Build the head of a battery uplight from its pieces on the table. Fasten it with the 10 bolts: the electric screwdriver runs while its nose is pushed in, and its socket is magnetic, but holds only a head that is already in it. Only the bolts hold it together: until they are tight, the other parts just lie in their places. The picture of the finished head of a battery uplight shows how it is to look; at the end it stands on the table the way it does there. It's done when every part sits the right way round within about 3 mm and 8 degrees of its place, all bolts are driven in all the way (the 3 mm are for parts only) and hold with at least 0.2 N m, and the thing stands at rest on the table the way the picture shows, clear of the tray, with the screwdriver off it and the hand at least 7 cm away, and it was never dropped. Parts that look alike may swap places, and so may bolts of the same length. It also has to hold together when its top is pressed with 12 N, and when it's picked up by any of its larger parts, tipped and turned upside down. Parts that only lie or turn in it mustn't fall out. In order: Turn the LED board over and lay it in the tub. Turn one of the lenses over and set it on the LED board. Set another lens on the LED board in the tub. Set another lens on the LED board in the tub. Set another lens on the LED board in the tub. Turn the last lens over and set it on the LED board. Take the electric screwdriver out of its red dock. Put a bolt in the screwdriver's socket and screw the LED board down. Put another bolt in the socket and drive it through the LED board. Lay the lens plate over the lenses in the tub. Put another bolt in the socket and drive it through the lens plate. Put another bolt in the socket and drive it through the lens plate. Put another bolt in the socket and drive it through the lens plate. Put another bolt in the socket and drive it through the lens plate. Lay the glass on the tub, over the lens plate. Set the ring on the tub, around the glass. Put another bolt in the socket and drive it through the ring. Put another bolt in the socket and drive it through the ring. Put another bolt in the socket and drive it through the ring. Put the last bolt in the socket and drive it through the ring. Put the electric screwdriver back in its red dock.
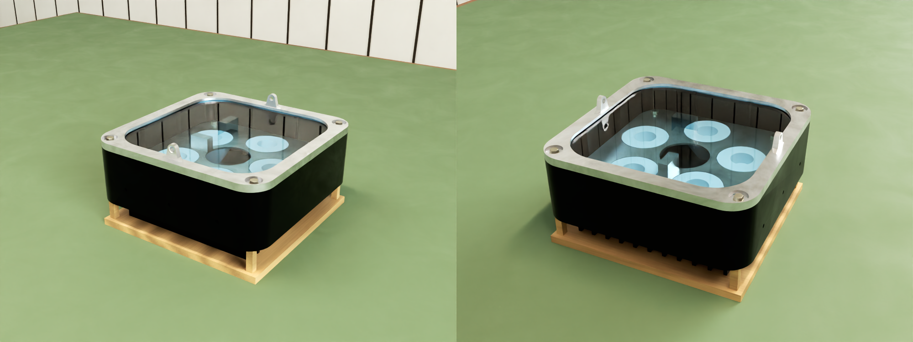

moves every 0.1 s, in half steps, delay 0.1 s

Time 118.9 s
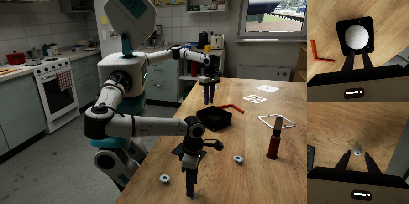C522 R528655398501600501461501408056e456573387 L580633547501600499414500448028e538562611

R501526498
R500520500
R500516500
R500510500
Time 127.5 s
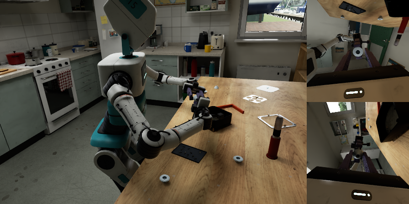C522 R555611517508499600473596503040e492604404 L555611516493500400596526493055e506614636

hold
L500500500500500500460
L500500500500500500490
L500500500500500500490
L500500500500500500490
hold
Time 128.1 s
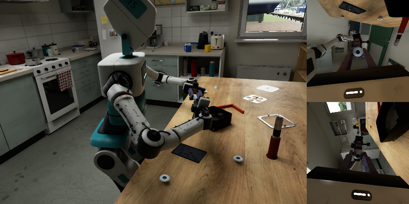C522 R555611517508499600473596503040e492604404 L555611516493500400596526493040e506614636

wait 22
R500500500500500500515
R500500500500500500513
hold
hold
hold
hold
R500500496
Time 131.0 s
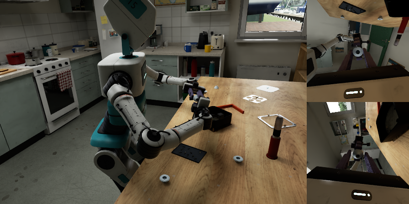C522 R555611517508499600473596503053e492604404 L555611516493500400596526493040e506614636

R499500488
R498500474 L499500502
R499500456 L500500504
R502502442496498498500 L502502508504500497500
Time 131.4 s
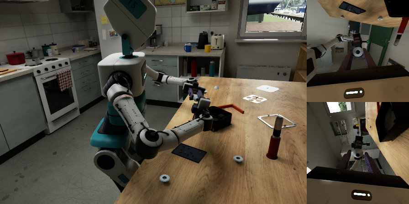C522 R555611511508499600473596503053e489603401 L555611517493500400596526493040e506614636

R504508434490498497500 L509504514508500493500
R510516431481500497500 L515508519515502485500
R519526431470498493500 L525514520523504474500
R530538432457496491504 L533520518532508462500
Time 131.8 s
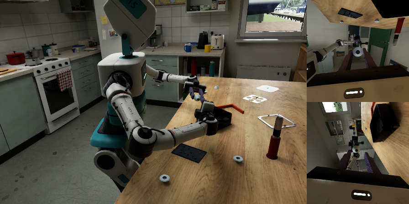C522 R557614496508513599477597489053e486596397 L558613520492512401599514494040e508609638

R540548435448496490500 L541526517539510457500
R544552435442494489500 L543528517543512453500
R546552432440492488500 L547528518544516451500
R547552430439492490500 L549528519545522454500
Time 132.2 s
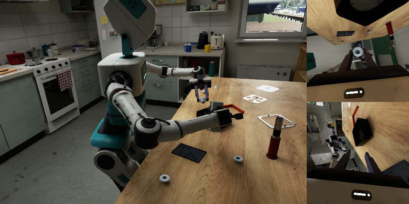C522 R566624481506551586486585450057e493588398 L568619524492544411597483483040e518599635

R544552431439490492500 L548526521546526457500
R542550427439488492500 L548524521545528458500
R543548425440486493500 L547524523546530461500
R544546426441484496503 L547522523546534466500
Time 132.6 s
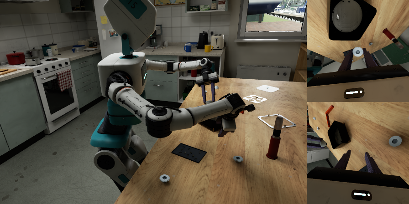C522 R576635465503584555496555417057e504581404 L578624529494574433582465454040e529590625

R544544426440484497500 L548522526547538468500
R542544427442484498500 L547522527547540471500
R536544433448486499500 L545520526547542475500
R528542447460488499503 L542520523545542479500
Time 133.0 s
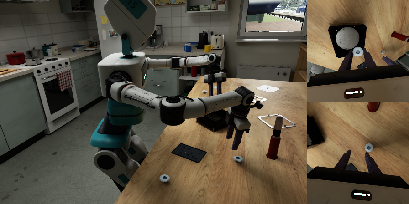C522 R585644449500599516507516402060e515577414 L589629535496593464555472421040e538580610

R519540465470490500496 L541524520543542483500
R510534481482494499500 L536530517539538487500
R506526494 L525538513532530492500
R500516500 L513546509522520494500e506500464
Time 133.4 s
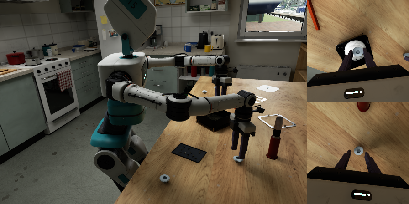C522 R588651444500600501512501401056e518578418 L597635539499600494528494404040e542575595

R499508502500500500500 L506552506511512497500
L501550503
L499542502502500501500
L500530500
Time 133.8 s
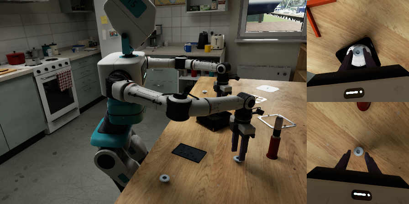C522 R588652444499600501512501401056e518578419 L597646540499600499522499403040e542579592

L501518498
L500510500
L500504500
hold
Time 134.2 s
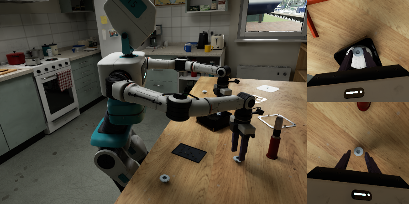C522 R588652444500600501512501401056e518578419 L597649540499600499523500403040e542580592

hold
hold
L500500500
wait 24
R502502501 L500502500
R503506499 L501506498
R504512497 L503508499
R504516497 L502510501
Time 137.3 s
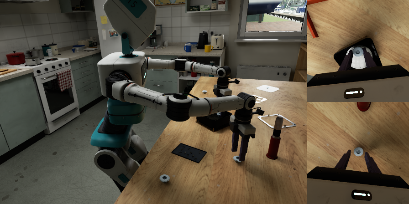C522 R589652444500600501512501401056e519578419 L597649540499600499523500403040e542580591

R503516499 L501508503
R502516501 L501506503
R500512500 L500506500
R500508500
